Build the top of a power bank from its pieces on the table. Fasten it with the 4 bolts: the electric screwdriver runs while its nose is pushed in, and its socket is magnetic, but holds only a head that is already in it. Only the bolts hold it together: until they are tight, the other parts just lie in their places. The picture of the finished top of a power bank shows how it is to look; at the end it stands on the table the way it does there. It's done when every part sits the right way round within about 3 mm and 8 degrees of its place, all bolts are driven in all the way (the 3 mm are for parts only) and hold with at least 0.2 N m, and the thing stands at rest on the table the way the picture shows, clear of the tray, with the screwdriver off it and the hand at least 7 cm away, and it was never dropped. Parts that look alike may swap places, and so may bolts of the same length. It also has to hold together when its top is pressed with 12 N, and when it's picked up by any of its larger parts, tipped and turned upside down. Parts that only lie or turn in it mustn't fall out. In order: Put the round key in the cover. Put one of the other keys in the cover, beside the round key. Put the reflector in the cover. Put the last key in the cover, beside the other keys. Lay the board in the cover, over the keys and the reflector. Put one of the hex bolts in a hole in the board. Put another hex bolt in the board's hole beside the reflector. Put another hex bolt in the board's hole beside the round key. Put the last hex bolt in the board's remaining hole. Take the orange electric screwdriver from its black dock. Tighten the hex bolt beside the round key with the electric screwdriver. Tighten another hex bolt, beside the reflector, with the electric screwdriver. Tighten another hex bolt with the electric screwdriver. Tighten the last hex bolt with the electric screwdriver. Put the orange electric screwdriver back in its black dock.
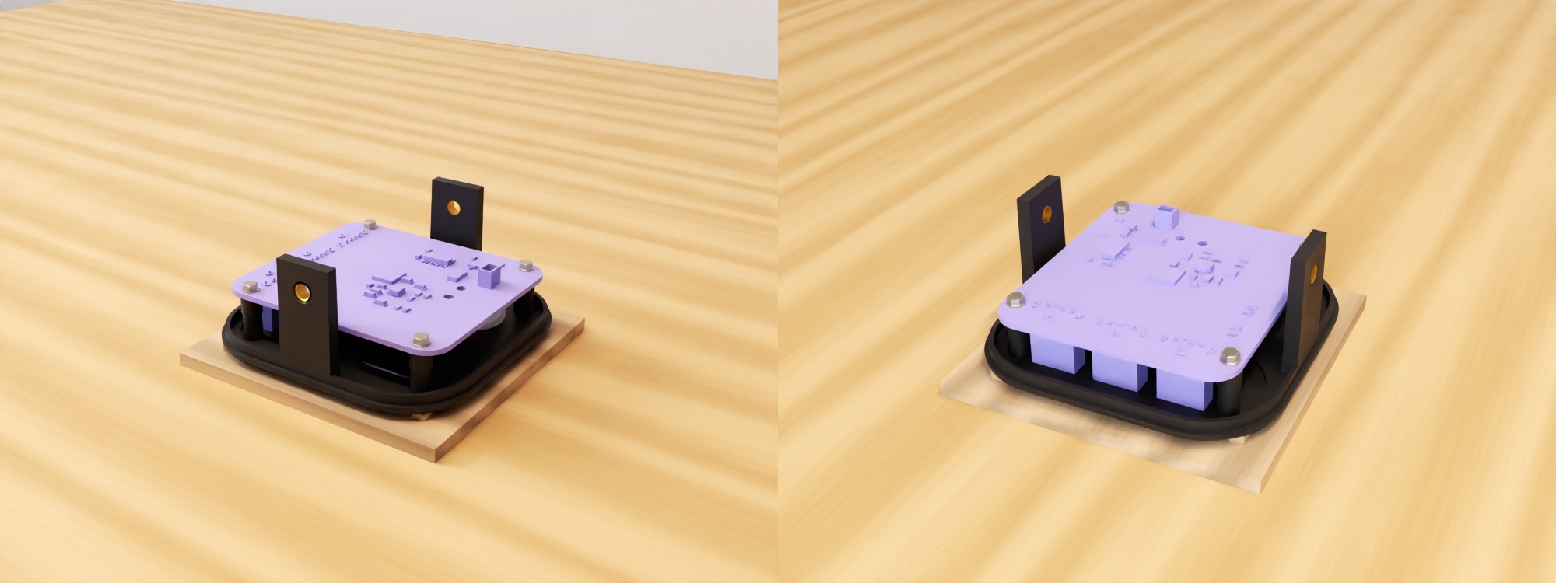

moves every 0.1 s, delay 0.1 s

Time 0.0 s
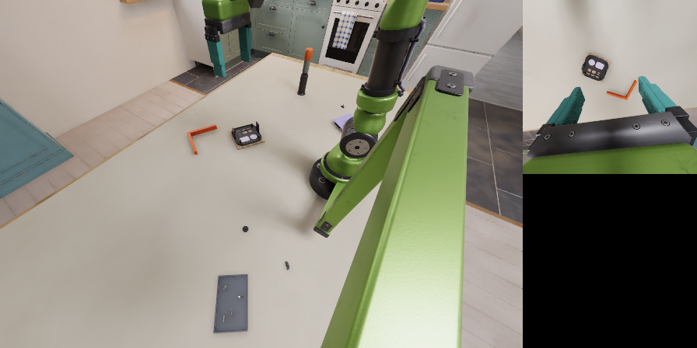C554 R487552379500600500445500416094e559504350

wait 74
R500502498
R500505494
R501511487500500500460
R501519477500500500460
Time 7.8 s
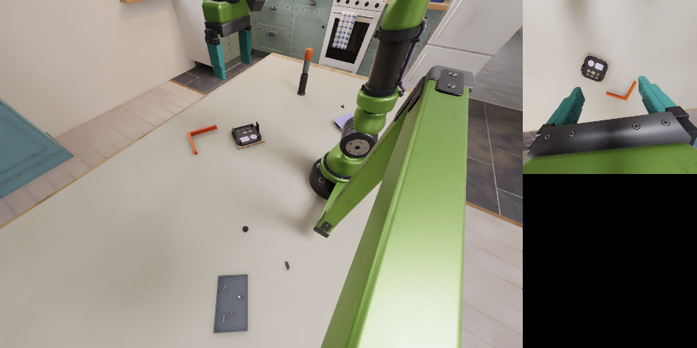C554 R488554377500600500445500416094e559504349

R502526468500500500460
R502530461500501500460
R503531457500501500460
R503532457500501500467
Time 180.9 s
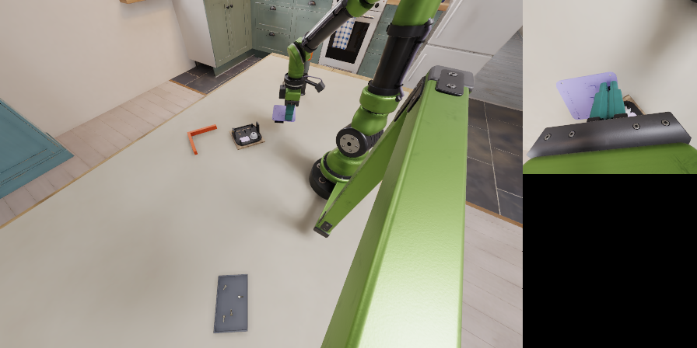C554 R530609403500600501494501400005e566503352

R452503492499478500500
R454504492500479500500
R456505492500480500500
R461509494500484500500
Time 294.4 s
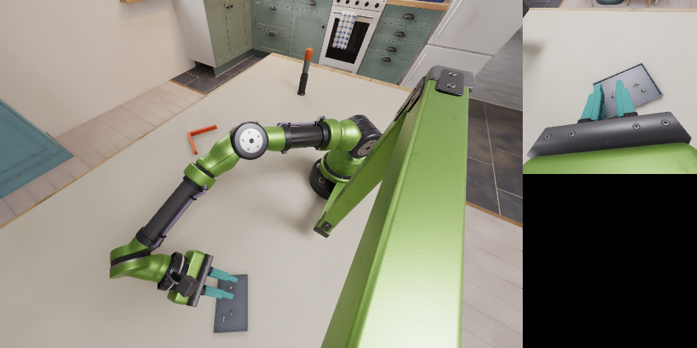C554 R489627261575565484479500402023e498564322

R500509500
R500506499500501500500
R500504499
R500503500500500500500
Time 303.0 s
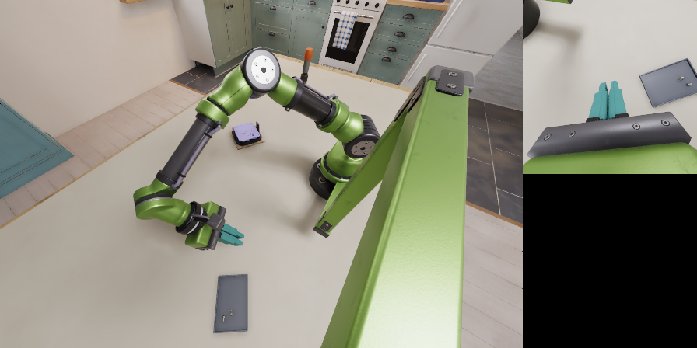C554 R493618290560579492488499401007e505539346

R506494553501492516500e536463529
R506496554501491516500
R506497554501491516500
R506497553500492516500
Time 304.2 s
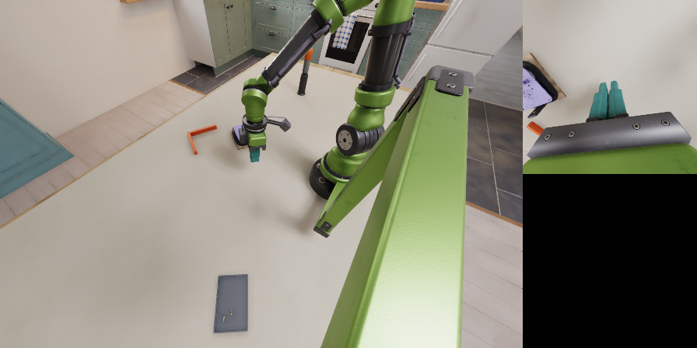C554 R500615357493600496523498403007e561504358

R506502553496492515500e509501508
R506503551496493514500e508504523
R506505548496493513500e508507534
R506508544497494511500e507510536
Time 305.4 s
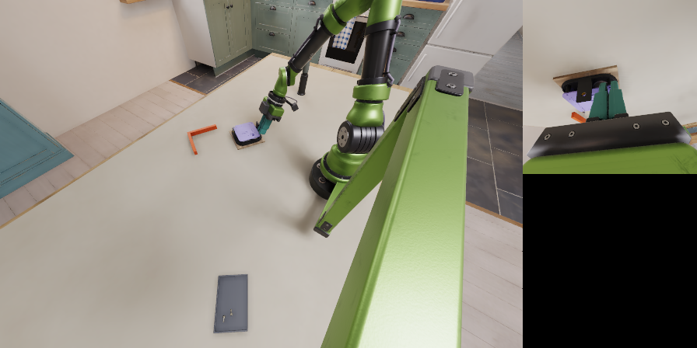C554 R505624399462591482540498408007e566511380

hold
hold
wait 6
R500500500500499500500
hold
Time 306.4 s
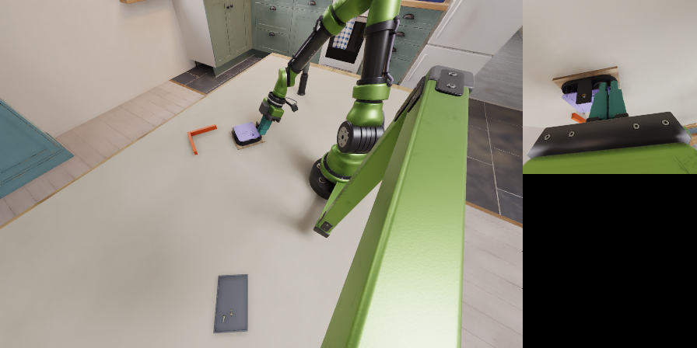C554 R505625399462591482540498408007e565512381

hold
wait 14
R500501500
R499502500
R499503500
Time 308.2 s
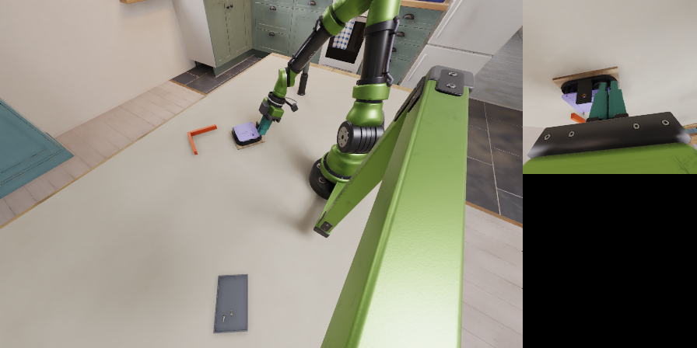C554 R505625399462591481540498409007e565512381

R500503500
R500503500
hold
R499501500
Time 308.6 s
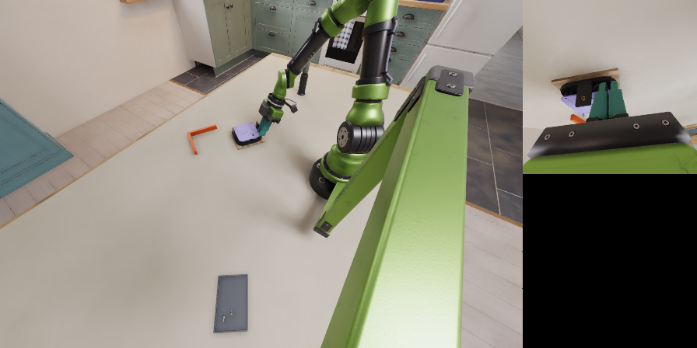C554 R504626399462591481540498409007e565512382

hold
hold
hold
hold
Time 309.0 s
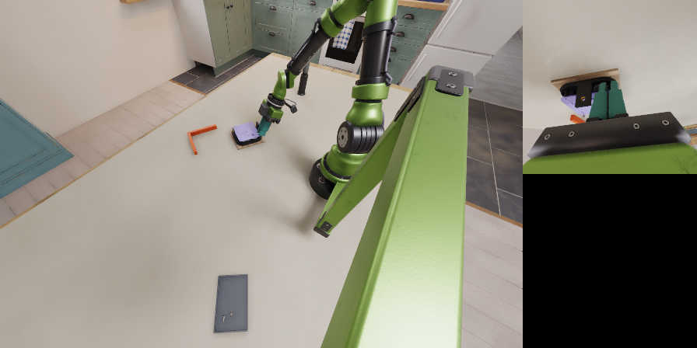C554 R504626399462591481540498409007e565513382

hold
hold
hold
hold
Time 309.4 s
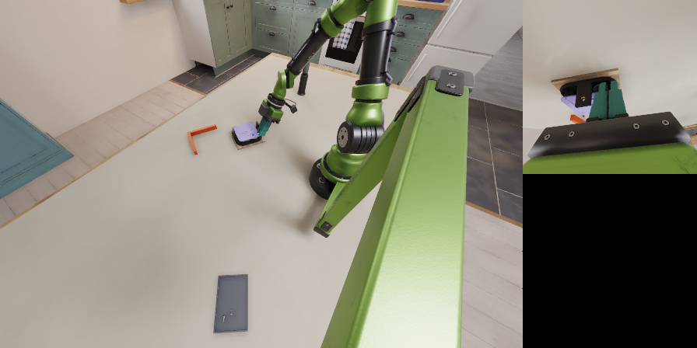C554 R504626399462591481540498409007e565513382

hold
hold
hold
hold
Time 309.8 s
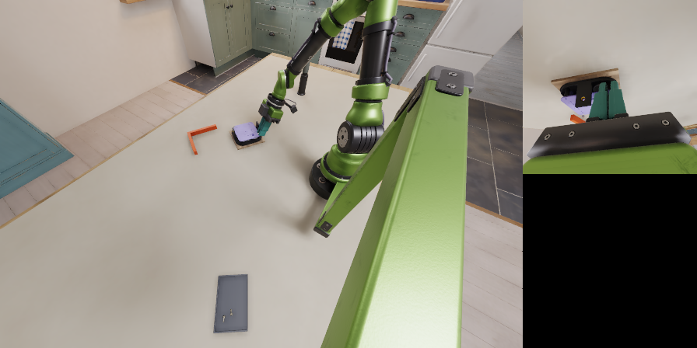C554 R504626399462591481540498409007e565513382

hold
hold
hold
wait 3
R500501500
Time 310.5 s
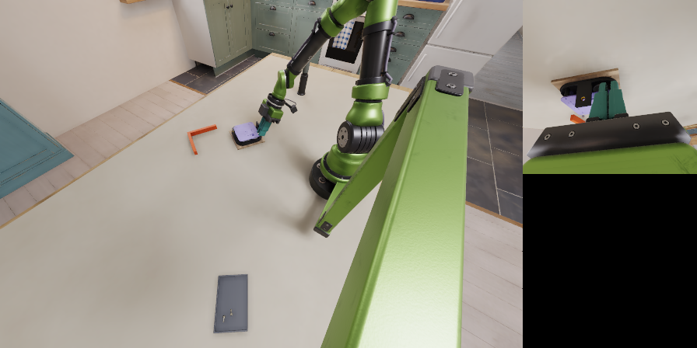C554 R504626399462591481540498409007e565513382

R500502500500500500506
hold
hold
hold
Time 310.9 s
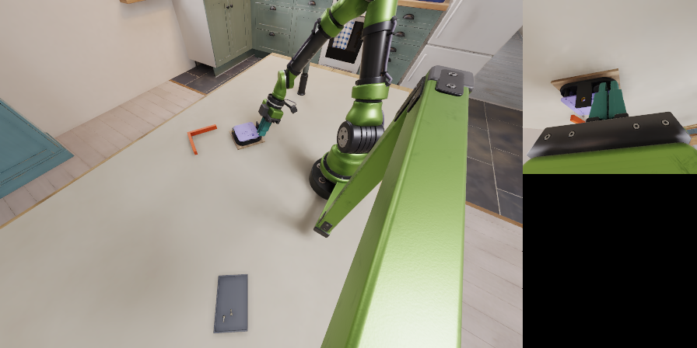C554 R504627399462591481540498409007e565513383

hold
hold
hold
hold
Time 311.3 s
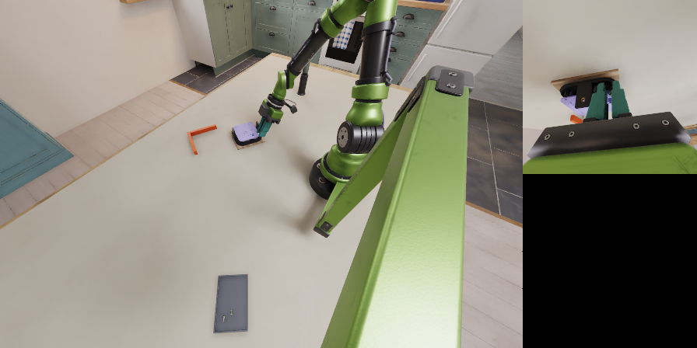C554 R504627399462591481540498409013e565513383

hold
hold
hold
hold
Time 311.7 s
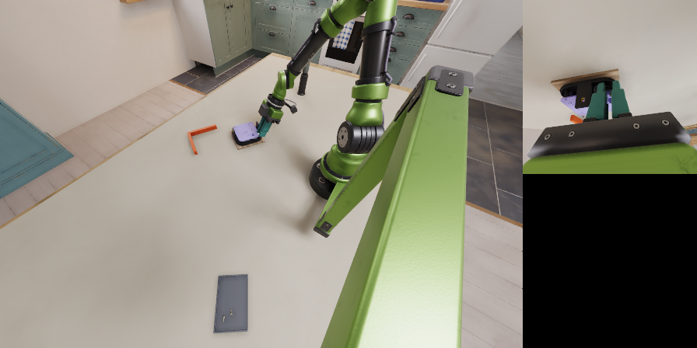C554 R504627399462591481540498409013e565513383

hold
hold
hold
hold
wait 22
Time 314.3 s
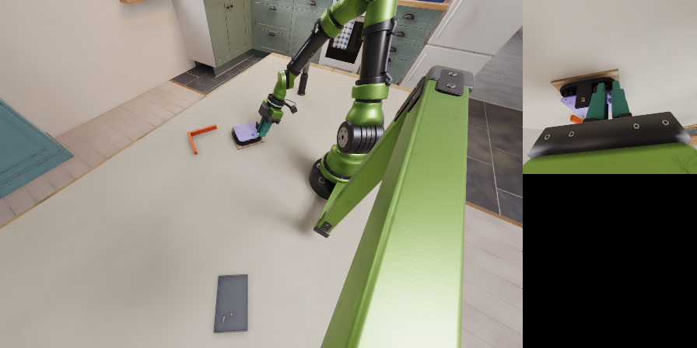C554 R504627399462591481540498409013e565513383

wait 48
R500500500
R500494499
R500488497
R499486488
R497486476500501500515
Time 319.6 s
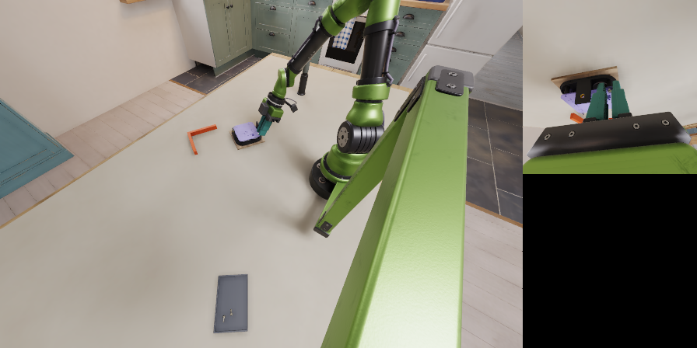C554 R504624399462591482540498409013e565511380

R495488463501501499500
R494491453501501497500
R494495448501501496500
R494497447501501496500
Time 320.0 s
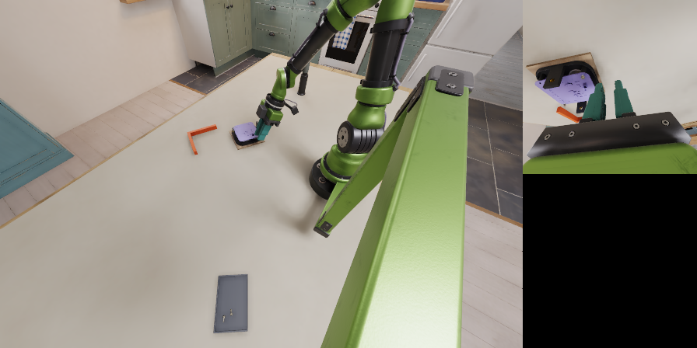C554 R502619384464592483539499408027e564506367

R495499447502501496500
R496499446502501496500
R495500446501501495500
R494500447501501495500
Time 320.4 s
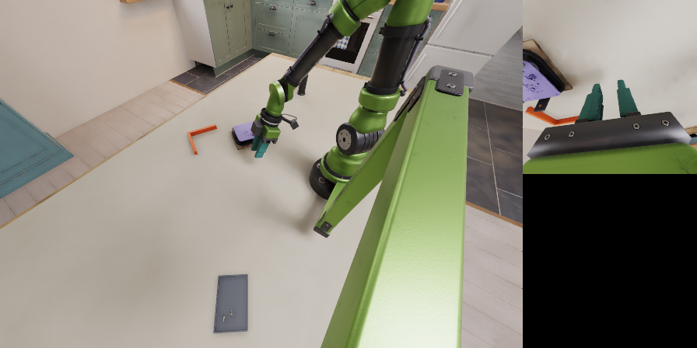C554 R501618361469594487537499407028e563503351

R492499447501501496500
R492499447501502496500
R493500447501502495500
R494502447501502495500
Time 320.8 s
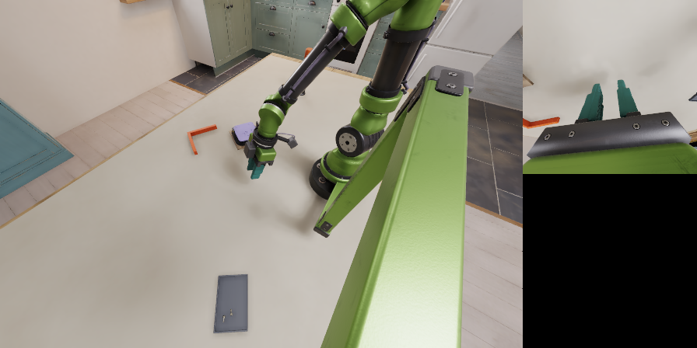C554 R498618338476596490536499407028e562503347

R494503448501502495500
R494504448501502496500
R494504447502502496500
R494504446502502495500
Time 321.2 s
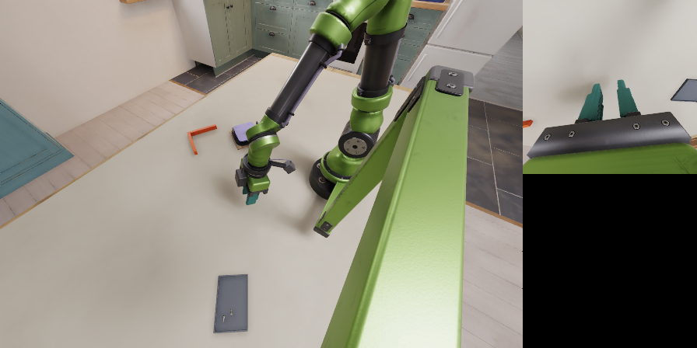C554 R496619316483598493534499406028e550505349

R495505446501501495500
R495506446501501496500
R495505447501501496500
R495505448501501496500
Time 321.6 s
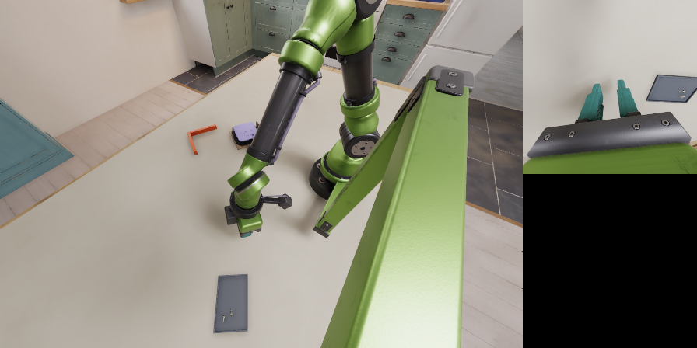C554 R494621293489599496532500405028e534512341

R495505449501501495500
R495506449501502495500
R495508450501501496500
R496510453501501497500
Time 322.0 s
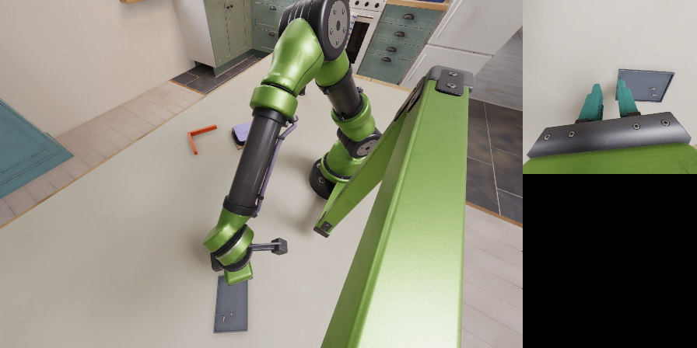C554 R492623271497600499530500404028e522522328

R496511459e482529475
R495511467e481529484
R496512479499500500500
R499512488e491516494
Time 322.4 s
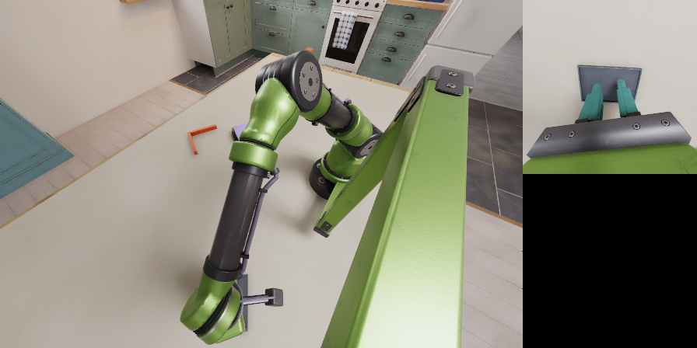C554 R490628253500600500529501404028e515534317

R499510494
R499507497e494508500
R500505499500500500500
R500503500e495505503
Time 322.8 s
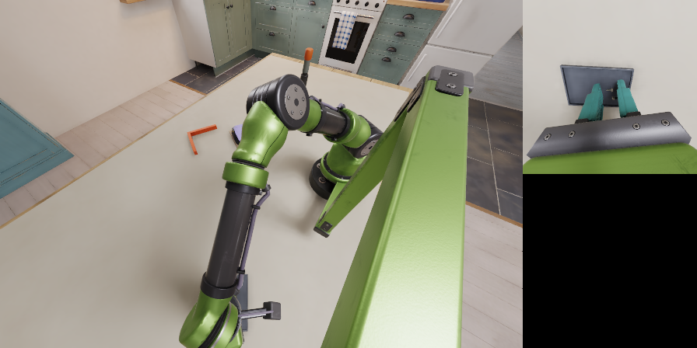C554 R490632249500600500529500404028e512539315

R500502500
R500502501
hold
hold
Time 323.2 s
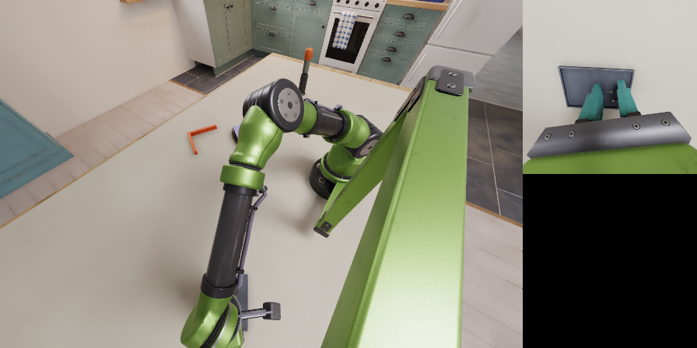C554 R490633249500600500529500404028e510541315

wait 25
R500500500500500500497
hold
hold
hold
R500500500500500500497
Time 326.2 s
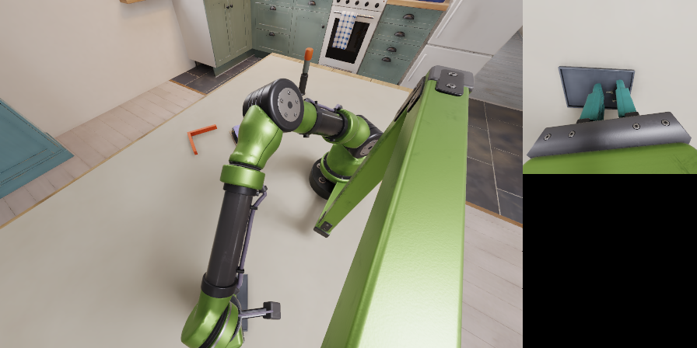C554 R490633250500600500529500404025e510541316

hold
R500500500500500500497
hold
R500500500500500500497
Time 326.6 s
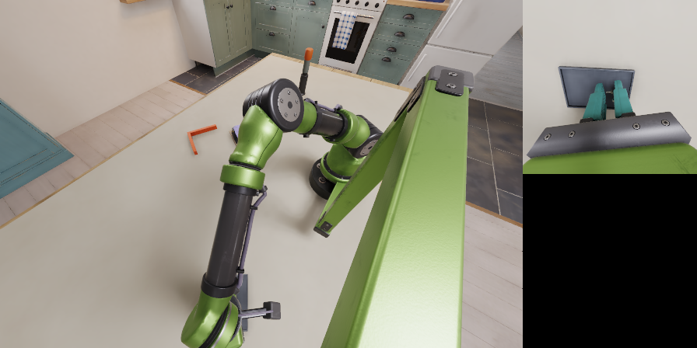C554 R490633250500600500529500404019e510541316

hold
R500500500500500500497
hold
R500500500500500500497
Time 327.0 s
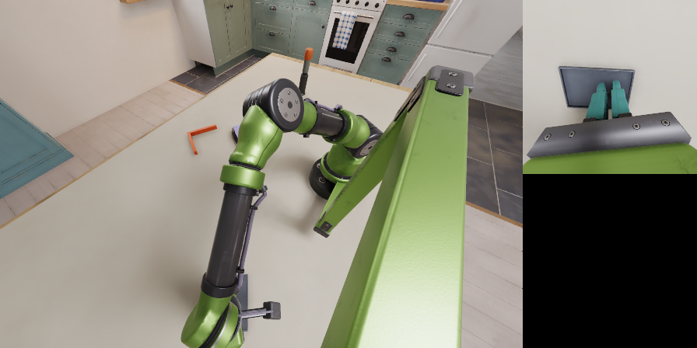C554 R490633250500600500529500404013e510541316

hold
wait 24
R500498500500500500494
R500493500500500500494
R500489501500496500494
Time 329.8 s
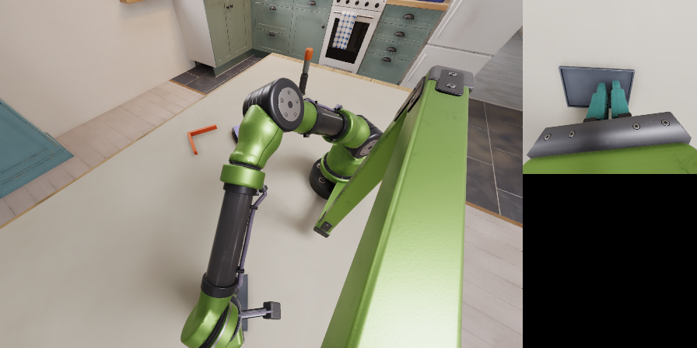C554 R490633250500600500529500404012e510541316

R500486503500486500500
R500487506500477500500
R499490509500473500500
R498493511500471500500
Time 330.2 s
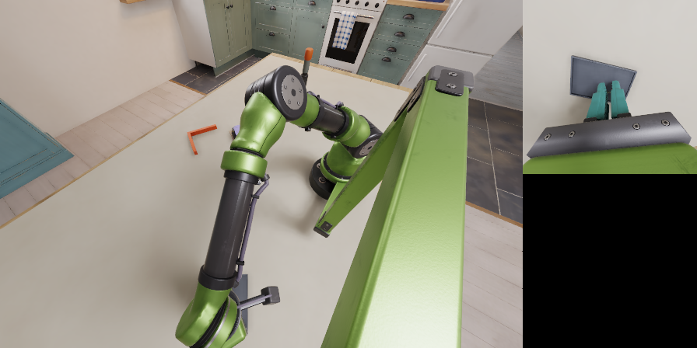C554 R490627251500600500551500414011e511538318

R498496513501470500500
R497498514501470500500
R497501513500470500500e494501514
R497504512500469500500
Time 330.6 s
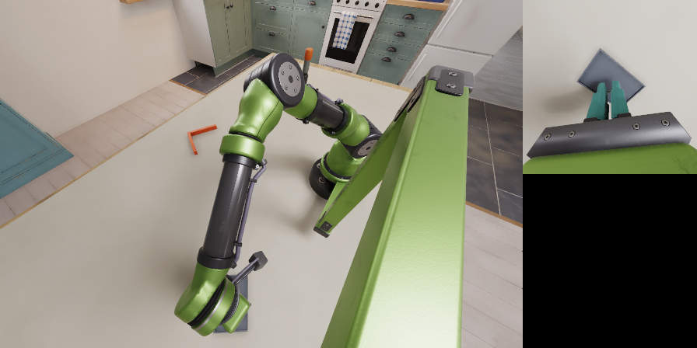C554 R488626257500600500583500444011e511536323

R498507511501469500500
R498509509500472500500
R499512507500478500500
R499513504500485500500
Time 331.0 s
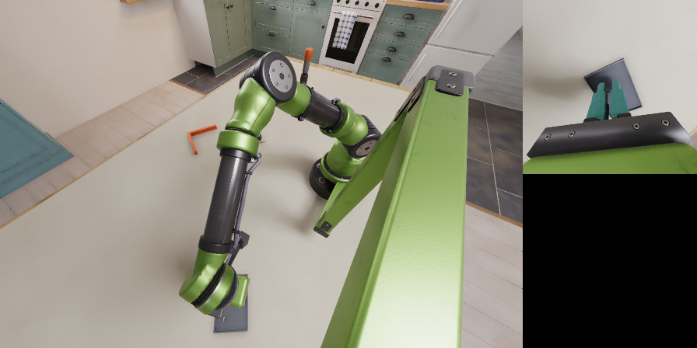C554 R487629261500600500599500483011e508537328

R500510502500492500500
R500507501500497500500
R500504500
R500503500
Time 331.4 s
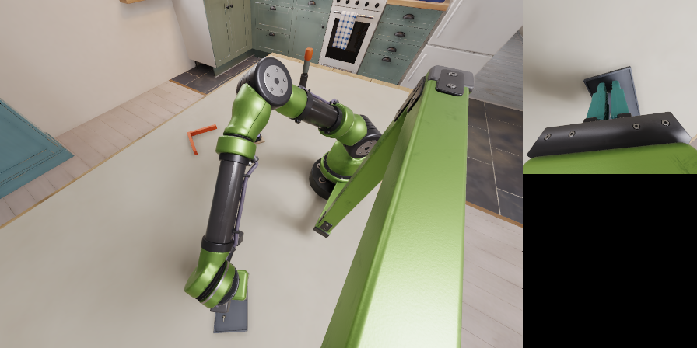C554 R487633262500600500600500494011e507539328

R500501500500500500500
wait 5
R500500500500500500515
R500500500500500500512
hold
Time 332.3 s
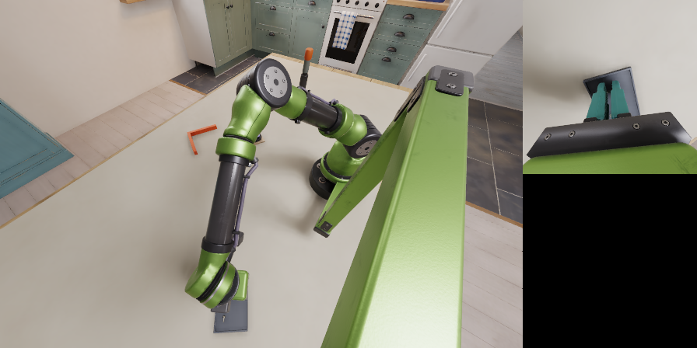C554 R487633262500600500600500494011e507540328

hold
hold
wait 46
R500498500
R500494500
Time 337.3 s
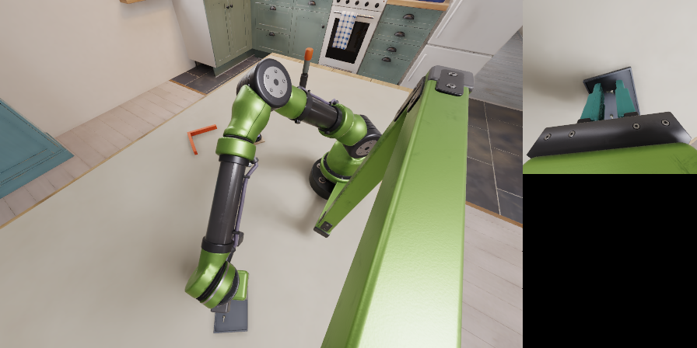C554 R487633262500600500600500494023e507540328

R500489500502497500500
R500488500506489500500
R500489500511481500500
R499490500514476502500
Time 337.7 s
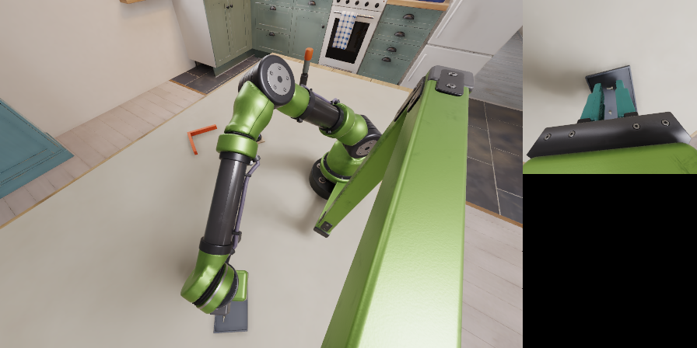C554 R487630262500600504600500501023e508538327

R500490500514475503503
R500490499514475504500e510498479
R499490499514474506500
R500491500513474507500e505501488
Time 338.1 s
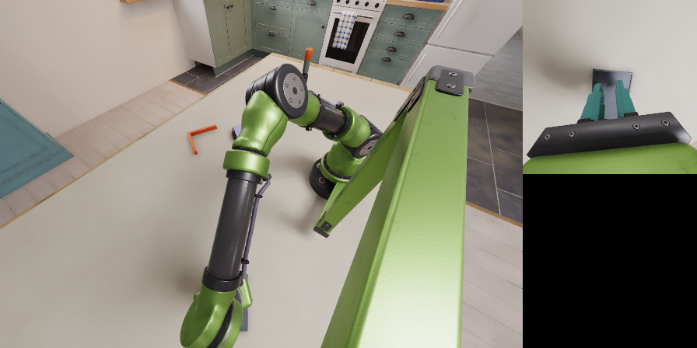C554 R487625262491597522593500537023e512537317

R500491500512475508503e500504495
R499492499511475509496e498504498
R499494498511475510500e500502497
R498499499510475511500e501501497
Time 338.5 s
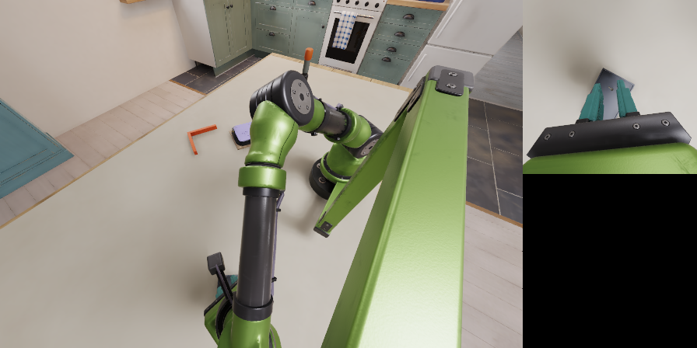C554 R487621262469590532572501569026e513538314

R498505499508475512507e499502499
R499508499507475512500e498502500
R499509500506475513500e497503502
R499510500504475514500
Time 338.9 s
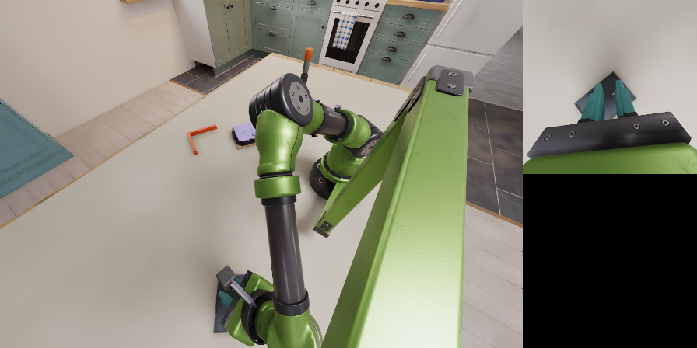C554 R486623261443578526542500591023e513539313

R500511500503477513500
R500511500502483509500
R500511500501490505500
R500509500500495503500e497506498
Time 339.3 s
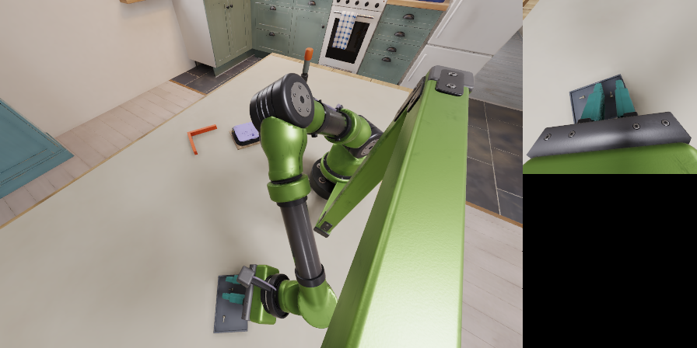C554 R486628261424565507509500600023e513539313

R500507500500498502500
R500505500
R500503499
R500502499
